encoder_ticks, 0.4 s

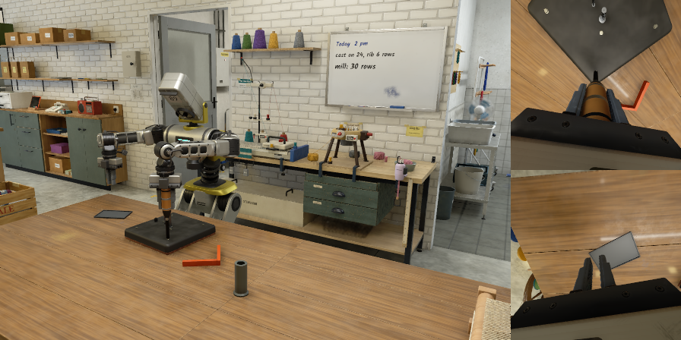R joints 76 61 -70 121 -92 100 -131, 372 -241 142, 0 0 -100, -17 98 0, 14. L joints 99 41 -96 62 96 -93 55, 561 312 178, 0 -1 -100, -55 83 -1, 35. Torso joints 340. Base. Camera 1606 1366 666, -82 -52 -24, -54 84 0
2914,2741,1248,3426,1004,3184,555,14,3171,2510,961,2758,3140,992,2677,35,340,0,0,2048

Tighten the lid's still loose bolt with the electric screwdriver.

2914,2740,1248,3425,1004,3184,555,14,3163,2513,960,2763,3137,1000,2678,25,340,0,0,2048
